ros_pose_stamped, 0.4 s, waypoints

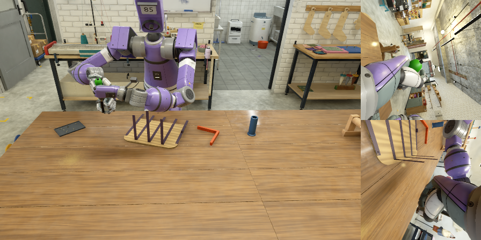R 514 -140 962, 81 -4 -59, -7 98 -16, 0, tips 19 39 106, 20 51 108, 7 45 63, -10 44 56. L 542 -150 1160, -51 -76 41, -78 60 16, 0, tips 35 -64 103, 20 -38 68, 6 -37 67, -9 -34 61. Base. Camera 1486 408 1547, -85 -15 -50, -18 98 2
right_pose: {position: {x: 0.5137, y: -0.1400, z: 0.9618}, orientation: {x: -0.069, y: 0.889, z: -0.057, w: 0.449}}
right_gripper: {position: 0.0000}
right_thumb: {thumb_x: 0.0185, thumb_y: 0.0391, thumb_z: 0.1064}
right_index: {index_x: 0.0198, index_y: 0.0510, index_z: 0.1081}
right_middle: {middle_x: 0.0069, middle_y: 0.0445, middle_z: 0.0630}
right_ring: {ring_x: -0.0100, ring_y: 0.0435, ring_z: 0.0555}
left_pose: {position: {x: 0.5415, y: -0.1496, z: 1.1597}, orientation: {x: 0.297, y: -0.456, z: 0.331, w: 0.771}}
left_gripper: {position: 0.0000}
left_thumb: {thumb_x: 0.0350, thumb_y: -0.0640, thumb_z: 0.1027}
left_index: {index_x: 0.0199, index_y: -0.0380, index_z: 0.0678}
left_middle: {middle_x: 0.0056, middle_y: -0.0371, middle_z: 0.0675}
left_ring: {ring_x: -0.0094, ring_y: -0.0343, ring_z: 0.0612}
base: {forward: 0.0000, left: 0.0000, turn_left: 0.000}

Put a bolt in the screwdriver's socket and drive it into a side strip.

right_pose: {position: {x: 0.5143, y: -0.1405, z: 0.9623}, orientation: {x: 0.013, y: 0.873, z: -0.153, w: 0.462}}
right_thumb: {thumb_x: 0.0194, thumb_y: 0.0491, thumb_z: 0.1000}
right_index: {index_x: 0.0212, index_y: 0.0410, index_z: 0.1010}
left_pose: {position: {x: 0.5537, y: -0.1582, z: 1.1566}, orientation: {x: 0.390, y: -0.418, z: 0.381, w: 0.727}}
left_thumb: {thumb_x: 0.0343, thumb_y: -0.0657, thumb_z: 0.1017}
left_index: {index_x: 0.0209, index_y: -0.0470, index_z: 0.0568}
left_middle: {middle_x: 0.0060, middle_y: -0.0439, middle_z: 0.0603}
left_ring: {ring_x: -0.0106, ring_y: -0.0441, ring_z: 0.0540}
base: {forward: -0.0001, left: 0.0002, turn_left: 0.000}
